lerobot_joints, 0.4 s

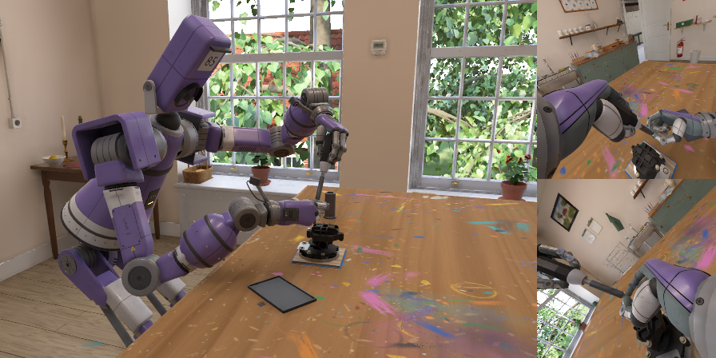R joints 47 12 -21 118 32 -41 76, 555 33 927, 25 96 -10, 97 -25 1, 0, tips 18 39 106, 19 54 107, 7 45 63, -10 43 56. L joints 110 43 -47 101 84 -74 28, 566 78 1042, -5 -39 -92, -85 49 -16, 21, tips 14 -29 124, 23 -66 125, 5 -63 125, -10 -43 56. Torso joints 314. Base. Camera 816 -1068 1256, -34 91 -22, 94 34 -1
{"right_j1.pos": 47.1, "right_j2.pos": 11.5, "right_j3.pos": -21.0, "right_j4.pos": 118.4, "right_j5.pos": 31.9, "right_j6.pos": -40.8, "right_j7.pos": 75.9, "right_grip.pos": 0, "right_thumb_x.pos": 17.5, "right_thumb_y.pos": 38.9, "right_thumb_z.pos": 106.0, "right_index_x.pos": 19.0, "right_index_y.pos": 53.8, "right_index_z.pos": 106.7, "right_middle_x.pos": 6.7, "right_middle_y.pos": 44.9, "right_middle_z.pos": 62.6, "right_ring_x.pos": -10.0, "right_ring_y.pos": 43.0, "right_ring_z.pos": 55.5, "left_j1.pos": 109.6, "left_j2.pos": 42.7, "left_j3.pos": -46.8, "left_j4.pos": 101.1, "left_j5.pos": 84.4, "left_j6.pos": -74.4, "left_j7.pos": 28.0, "left_grip.pos": 21, "left_thumb_x.pos": 14.4, "left_thumb_y.pos": -28.9, "left_thumb_z.pos": 123.9, "left_index_x.pos": 22.9, "left_index_y.pos": -66.4, "left_index_z.pos": 125.1, "left_middle_x.pos": 5.3, "left_middle_y.pos": -62.6, "left_middle_z.pos": 124.9, "left_ring_x.pos": -10.3, "left_ring_y.pos": -43.2, "left_ring_z.pos": 55.8, "t1.pos": 313.8, "forward.pos": 0.0, "left.pos": 0.0, "turn_left.pos": 0.0}

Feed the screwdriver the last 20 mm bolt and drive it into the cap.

{"right_j1.pos": 47.2, "right_j2.pos": 11.5, "right_j3.pos": -21.0, "right_j4.pos": 118.4, "right_j5.pos": 31.8, "right_j6.pos": -41.0, "right_j7.pos": 75.9, "right_grip.pos": 0, "right_thumb_x.pos": 18.4, "right_thumb_y.pos": 43.5, "right_thumb_z.pos": 104.3, "right_index_x.pos": 20.0, "right_index_y.pos": 48.2, "right_index_z.pos": 102.9, "right_middle_x.pos": 6.7, "right_middle_y.pos": 45.2, "right_middle_z.pos": 63.3, "right_ring_x.pos": -10.0, "right_ring_y.pos": 43.0, "right_ring_z.pos": 55.4, "left_j1.pos": 106.6, "left_j2.pos": 40.7, "left_j3.pos": -42.9, "left_j4.pos": 95.0, "left_j5.pos": 94.3, "left_j6.pos": -73.1, "left_j7.pos": 4.1, "left_grip.pos": 6, "left_thumb_x.pos": 19.9, "left_thumb_y.pos": -60.4, "left_thumb_z.pos": 111.0, "left_index_x.pos": 20.3, "left_index_y.pos": -46.4, "left_index_z.pos": 118.0, "left_middle_x.pos": 5.4, "left_middle_y.pos": -53.0, "left_middle_z.pos": 121.0, "left_ring_x.pos": -10.3, "left_ring_y.pos": -43.3, "left_ring_z.pos": 55.8, "t1.pos": 313.8, "forward.pos": -0.1, "left.pos": -0.1, "turn_left.pos": 0.0}
